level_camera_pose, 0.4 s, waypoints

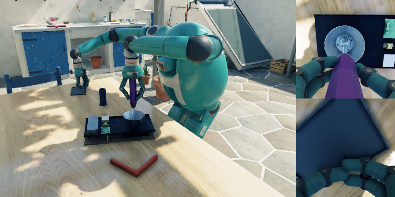R -428 575 1501, 15 99 -7, 35 1 94, 0, tips 0 -5 128, 12 4 130, -12 4 130. L -64 414 986, 1 100 -2, -99 1 -13, 22, tips 0 20 145, 12 -19 145, -12 -19 145. Base. Camera 590, 1 39 92, 100 -1 0
R393644625515599493535501594000t500500500i500500500m500500500 L484603496501600498401501487022t500500500i500500500m500500500 B500500500

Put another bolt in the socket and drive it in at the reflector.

R393644625515599493536501593000t500502499i500499500m500499500 L484605496501600499401500487007t500484493i500512496m500512496
